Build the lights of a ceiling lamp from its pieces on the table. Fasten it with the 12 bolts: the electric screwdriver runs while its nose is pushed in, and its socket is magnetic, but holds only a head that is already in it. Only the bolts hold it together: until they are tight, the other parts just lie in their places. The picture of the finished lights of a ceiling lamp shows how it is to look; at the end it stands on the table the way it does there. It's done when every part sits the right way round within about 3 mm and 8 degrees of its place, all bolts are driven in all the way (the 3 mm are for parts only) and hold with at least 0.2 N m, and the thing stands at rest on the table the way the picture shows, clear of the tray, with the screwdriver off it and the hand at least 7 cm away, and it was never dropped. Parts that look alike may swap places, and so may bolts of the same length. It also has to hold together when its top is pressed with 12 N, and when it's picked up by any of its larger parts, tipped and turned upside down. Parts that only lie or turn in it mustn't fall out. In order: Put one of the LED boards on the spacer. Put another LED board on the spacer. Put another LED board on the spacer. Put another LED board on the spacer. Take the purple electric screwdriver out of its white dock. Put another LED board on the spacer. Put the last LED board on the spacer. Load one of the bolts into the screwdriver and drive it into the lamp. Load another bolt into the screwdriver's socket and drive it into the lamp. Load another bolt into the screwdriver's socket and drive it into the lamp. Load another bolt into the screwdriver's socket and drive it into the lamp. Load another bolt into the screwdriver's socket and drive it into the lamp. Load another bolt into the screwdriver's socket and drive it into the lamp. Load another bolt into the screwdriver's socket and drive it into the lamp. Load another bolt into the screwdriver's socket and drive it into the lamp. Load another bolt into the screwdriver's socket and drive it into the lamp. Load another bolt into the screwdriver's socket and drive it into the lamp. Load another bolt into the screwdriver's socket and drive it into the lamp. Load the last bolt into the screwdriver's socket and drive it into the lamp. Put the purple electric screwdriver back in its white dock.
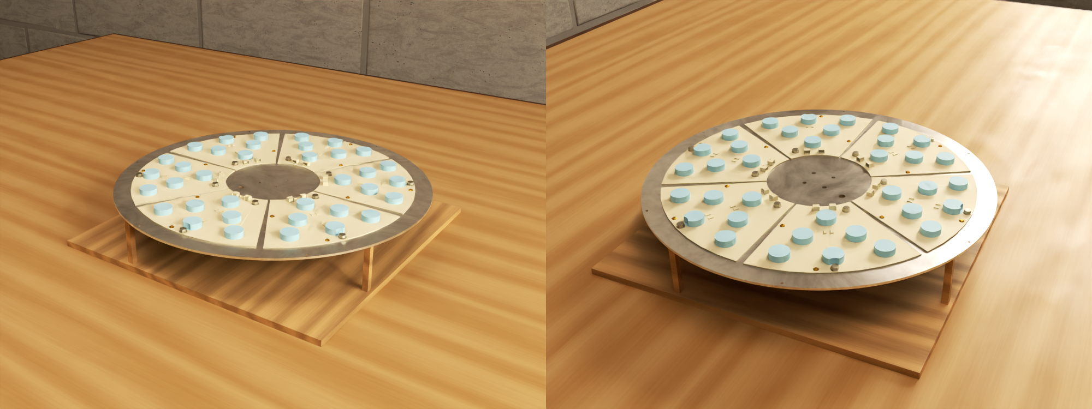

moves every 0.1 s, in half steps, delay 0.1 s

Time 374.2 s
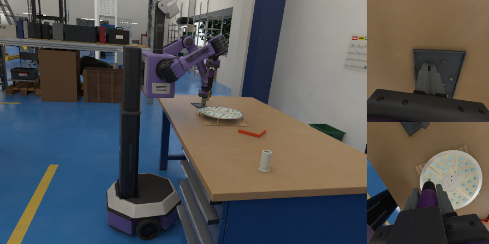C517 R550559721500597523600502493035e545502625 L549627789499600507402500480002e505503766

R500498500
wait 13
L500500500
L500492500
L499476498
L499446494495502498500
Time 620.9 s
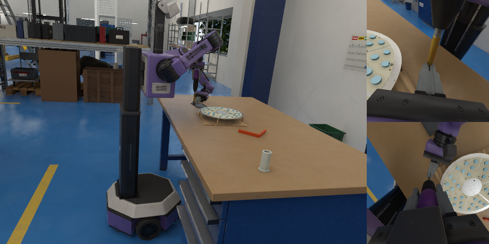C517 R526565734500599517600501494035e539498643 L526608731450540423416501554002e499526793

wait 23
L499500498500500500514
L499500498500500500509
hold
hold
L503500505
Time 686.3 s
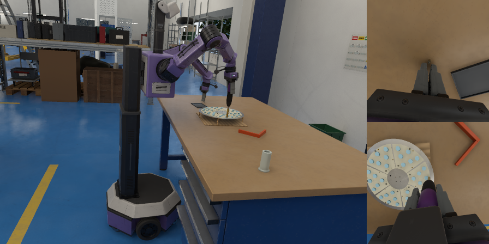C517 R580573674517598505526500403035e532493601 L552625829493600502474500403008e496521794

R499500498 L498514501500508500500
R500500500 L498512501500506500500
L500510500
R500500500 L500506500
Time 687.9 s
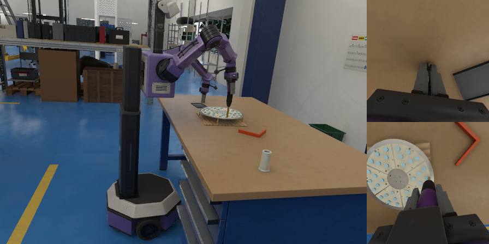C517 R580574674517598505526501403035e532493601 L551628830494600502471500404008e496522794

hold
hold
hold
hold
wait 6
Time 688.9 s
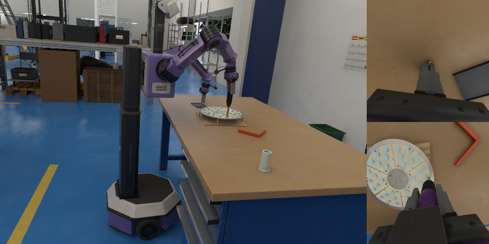C517 R580574674517598505526501403035e532493601 L551628830494600502471500404002e496522794

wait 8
R500502500 L500494500
R498508501e505508497 L500484500
R498512501 L498460496
R497514499 L498432492499502498500
R499512498 L494424465496510487500
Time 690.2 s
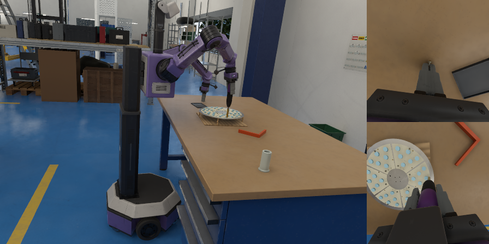C517 R580574674517598505526500403035e532493601 L551623829494600502471500404002e495519794

L486434427488524472500e419410516
L477456388481536458500
L472474360475544450500
R500508500 L471486344470548448500e365472557
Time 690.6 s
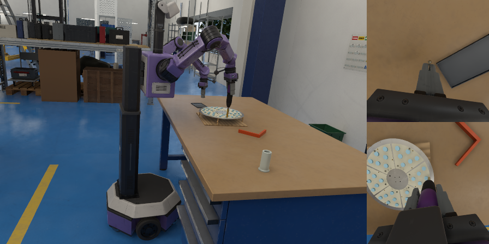C517 R580575674517598505526501403035e532494601 L549615817511599495457501410002e482506797

L469494336465550448500
L466494334461552448500
L464494335459552449500
R500508500 L463490333455552451500e371602569
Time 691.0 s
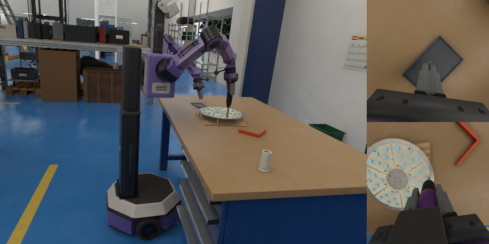C517 R580575674517598505526501403035e533494601 L544614793532591473435500424002e462508806

L461488334453550454500
L460486332448550459500
R500510500 L458488331445550463500
L455488335444550465500
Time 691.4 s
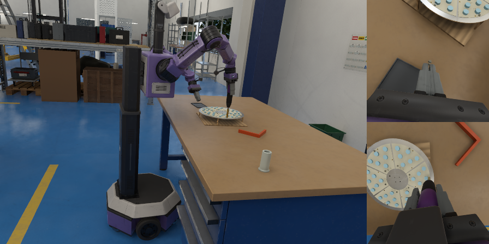C517 R580575674517598505526500403035e533494601 L538612771540575447420500440002e450521813

L453490340442550469500
R501508497 L454488351444548472500
L455486361445544479500
R501508497 L461486383452536484500
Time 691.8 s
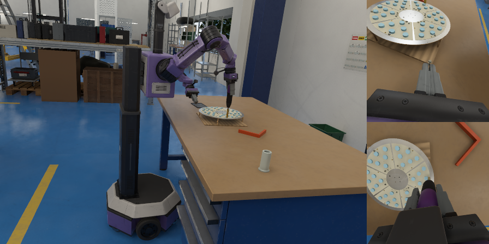C517 R580575674518598505526500403035e533494601 L531610746532550420407500463002e447535816

L469488408461528488500
L478492439474518493500
hold
hold
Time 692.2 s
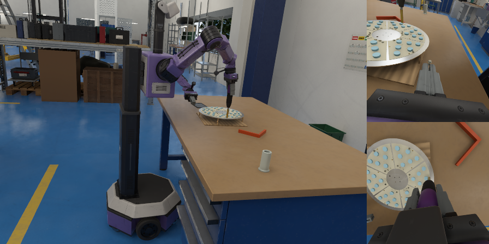C517 R580575674517598505526501403035e533494601 L527608732522532408403500477002e456540815

L498500496497502499500
hold
hold
hold
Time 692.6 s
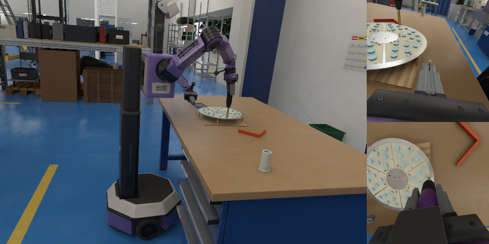C517 R580575674517598505526501403035e533494600 L526608731521530407402500479002e457540815

hold
hold
hold
hold
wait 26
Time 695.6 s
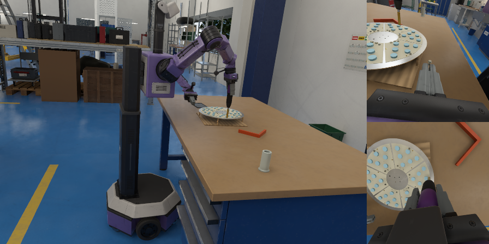C517 R580575674517598505526501403035e533494601 L526608731521530407402500479002e457540815

hold
hold
hold
hold
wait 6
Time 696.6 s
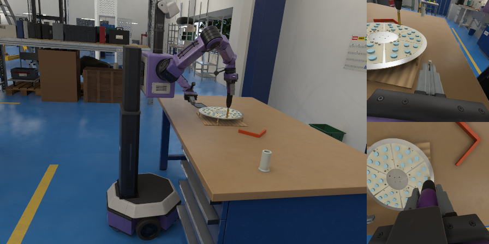C517 R580575674517598505526501403035e533494601 L526608731521530407402500479002e457540815

hold
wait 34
R500492500
R500452500
R498416505501498502500
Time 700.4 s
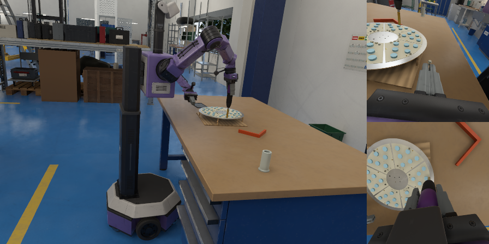C517 R580575674517598505526501403035e532493601 L526608731520530407402500479002e457541815

R489396514501490502500e475478499
R474400533501476502500
R453430557500458500500 L497500499
R438458578501440502500
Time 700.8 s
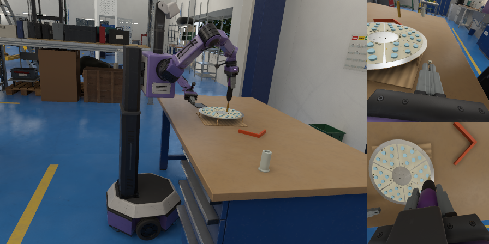C517 R579563675516599506529501404035e529491600 L526608731520530407402500479002e457541815

R425480591499430503500e519502533
R419490597499424503500
R414494597499422503500 L500500500
R412496598499422503500
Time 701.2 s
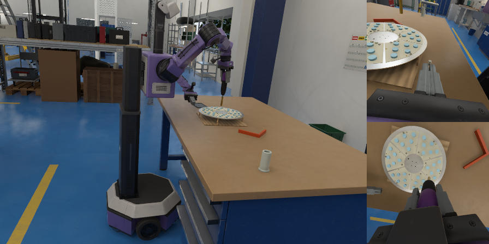C517 R569558687512599510558501419035e531490605 L526608731520530407402500479002e457541815

R412498598499422503500e528508560
R412500598499424503500
R414502597499422503500
R416502596499424503500
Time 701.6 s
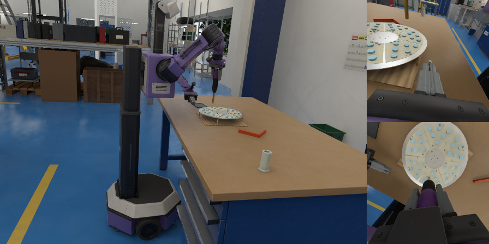C517 R556558702506599513586501448035e534491613 L526608731520530407402500479002e457540815

R416500596499422503500e523518582
R413498595498422501500
R413498595498422501500
R413500595498424501500e511526597
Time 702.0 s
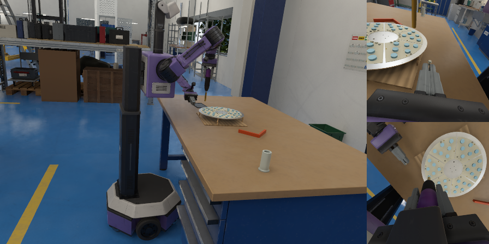C517 R543559716500599513599502486035e538493626 L526608731520530407402500479002e457540815

R417500593498424501500
R423504588498430501500
R434512573500440500500
R449520555500456500500
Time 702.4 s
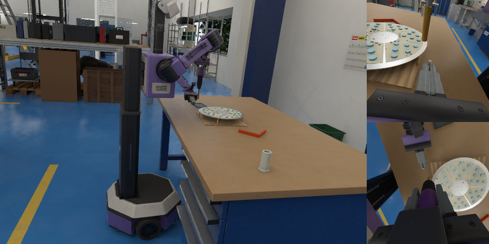C517 R530559730495599510597502525035e539497640 L526608731520530407402500479002e457541815

R469522531500472500500
R485518514
R495512503
R499508498
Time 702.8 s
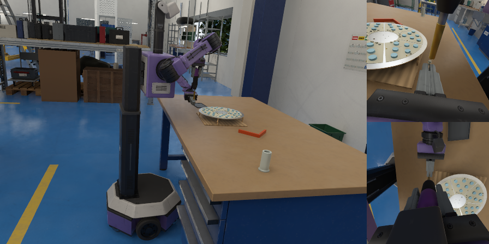C517 R524562737493599509590503544035e539500649 L526608731520530407402500479002e457541815

R499504498
Re504506500
hold
L500498500
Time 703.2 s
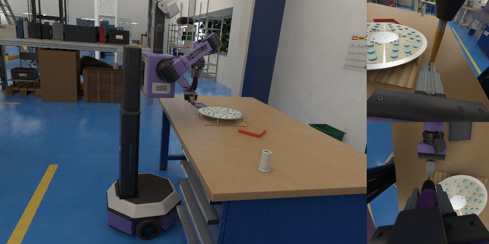C517 R523563737493599509590502544035e539500649 L526608731520530407402500479002e457541815

hold
hold
hold
hold
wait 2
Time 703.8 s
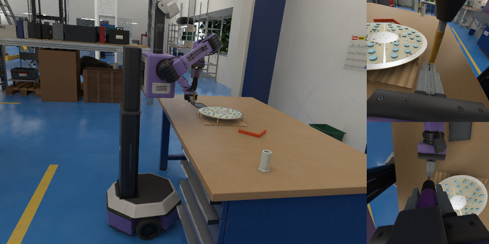C517 R523563737493599509590503544035e539501649 L526608731520530407402500479002e457540815

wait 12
R504500498
R505502497
R507502496
hold
R503504496
R502502499499506498500
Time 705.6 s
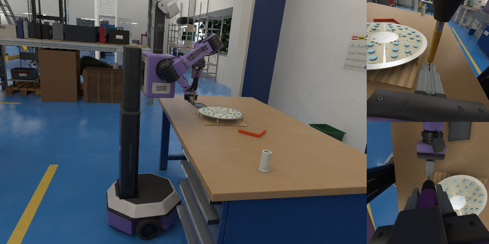C517 R524564736493599509590503544035e540501648 L526608731520530407402500479002e457540815

R501504502498522496500
R501502502498536496500
R500502500500548496500
R500500496500554496500e479470497
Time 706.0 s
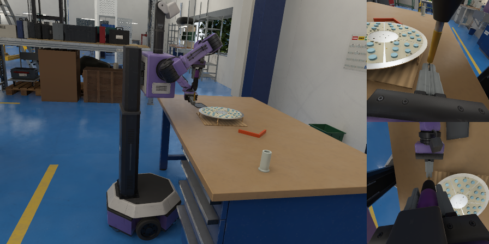C517 R525564737494599509593502537035e539500648 L527609731520531407402500479002e457540815

R501500493500556496500
R505500493500556496500
R507502496500556496500
R509502500498556496500
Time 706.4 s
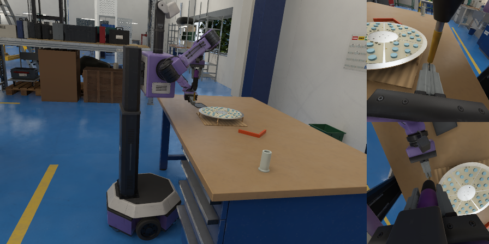C517 R525564736499599511600500509035e535495648 L526608731520531407402500479002e457540815

R508502503498556496500
R504500504497556495500
R501500502499556494500e462474514
R498500501501556493500
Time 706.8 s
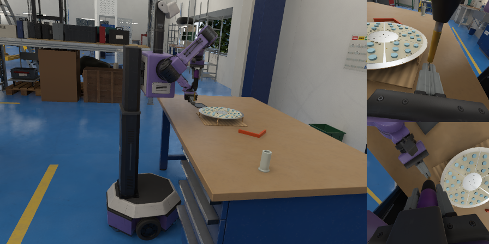C517 R526564737503599510598499480035e530491649 L527608731521531407402500479002e457540815

R501500497502556495500
R503500496502556495500
R504500496502556495500
R503500496500556496500
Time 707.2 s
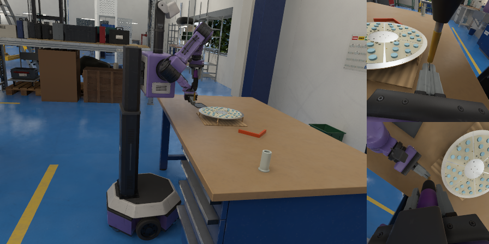C517 R527564737509599508586497449035e523486651 L526608731521531407402500479002e457540815

R504500498500556496500e464484513
R502500499501546497500
R502500499501526497500
R500500500502506499500
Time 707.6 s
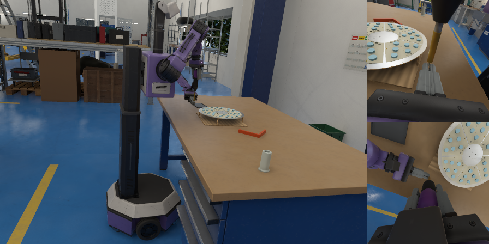C517 R527564736512599505571495430035e519484653 L526608731520531407402500479002e457540815

R499500498502494499500
hold
hold
hold
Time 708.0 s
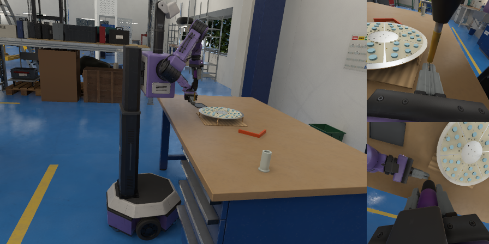C517 R527564736513599506569495428035e519484653 L527608732521531407402500479002e457540815

R500500500
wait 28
R500498500
R500496500
hold
R498498501500496500500
R498500501500484500500
R496502500501468502500
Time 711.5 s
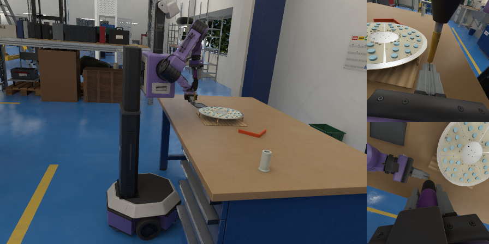C517 R527564736512599506570495429035e519484653 L526608731521530407402500479002e457540815

R497502499500454504500
R499502498500448504500
R501502502500444504500 L499498498
R500502504500444504500
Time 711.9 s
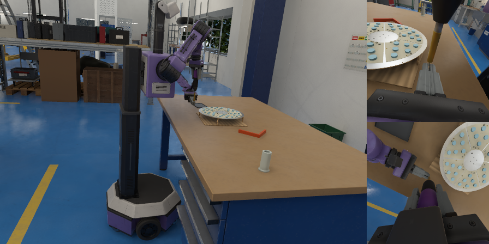C517 R527564736510599508582496443035e522486651 L526608731520531407402500479002e457540815

R498500505500444504500e543530492
R494500505502444504500
R492500502502444504500
R493500499502444504500
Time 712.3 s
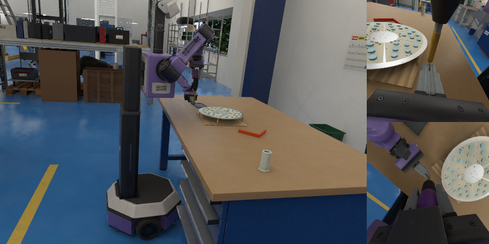C517 R526565737505599509595498470035e528490650 L526608732521531407402500479002e457540815

R494500496502444504500
R496500497503444505500
R497500499501444506500e538536492
R498500501501444506500
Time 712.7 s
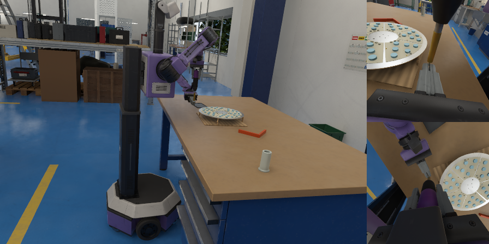C517 R525565736500600510600500502035e534495648 L526608731520531407402500479002e457540815

R498500501500444504500
R498500501502444504500
R497500499503444505500
R497500499503448505500
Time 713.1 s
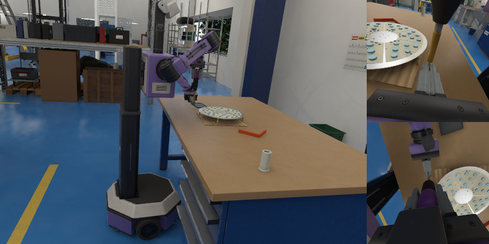C517 R525565736494599508595503531035e539500649 L526608731521531407402500479002e457540815

R497500499502468504500
R500500500503490501500e508512498
R498500501502504499500
hold
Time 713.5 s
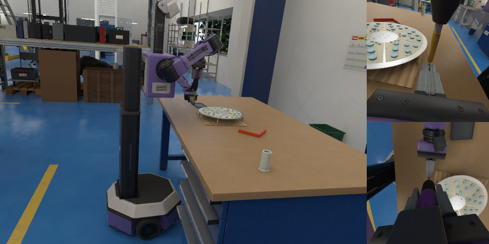C517 R525565736492599507589504546035e540502649 L526608732520531407402500479002e457540815

hold
hold
R500502500503502501500
hold
hold
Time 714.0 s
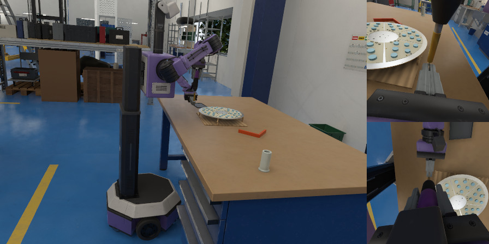C517 R525565736492599507590504544035e540502649 L526608731520531407402500479002e457540815

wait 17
R499496503
R499494503
hold
R499496503503502501500
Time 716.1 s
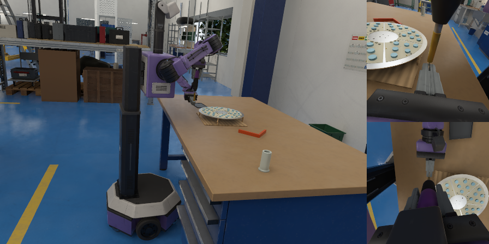C517 R525565736492599507590504544035e540502649 L526608731520531407402500479002e457540815

R502500504502514499500
R505502502501530497500
R504502504503544496500
R503502505502552495500
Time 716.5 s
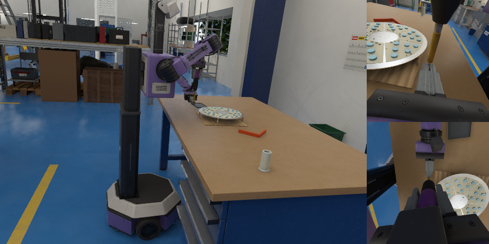C517 R525565737492599508592504539035e539501649 L526608731521530407402500479002e457540815

R500500504502556495500e476472501
R496500502504556494500
R499500498504556494500
R500500496504556494500
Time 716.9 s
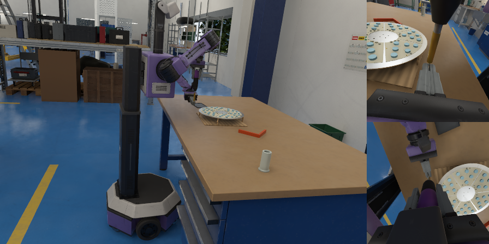C517 R525565737497600509599501512035e535497650 L526608732520531407402500479002e457540815

R504500496503556496500
R507498496503556496500
R507498501503556496500e471476505
R506498504502556495500
